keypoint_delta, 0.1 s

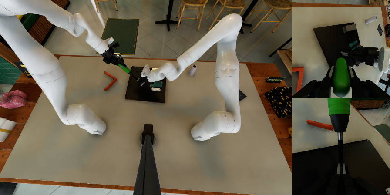R -49 742 519, -58 75 34, 39 -11 91, 3. L -164 614 548, 57 82 -10, 73 -56 -39, 32. Camera 805, 0 89 45, 100 0 0

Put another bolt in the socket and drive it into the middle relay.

R504498510496500487490503479 L502500501492505502506494495
